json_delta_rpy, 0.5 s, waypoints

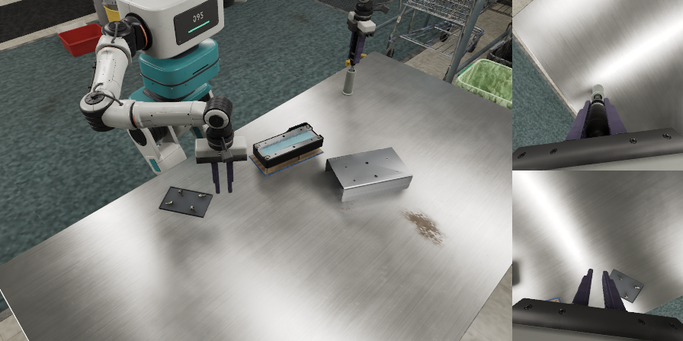R 520 -339 914, 0 0 -100, -74 -67 0, 22. L 491 521 926, 0 0 -100, 82 -58 0, 30. Base. Camera 1042 -913 1745, -41 58 -70, 81 59 1

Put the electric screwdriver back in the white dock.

{"right": {"position": {"x": -0.1, "y": -0.1, "z": 0.0}}, "left": {"position": {"x": 0.7, "y": 0.1, "z": -35.2}, "rotation": {"roll": 0.0, "pitch": -0.2, "yaw": 0.0}, "grip": 0.11}}
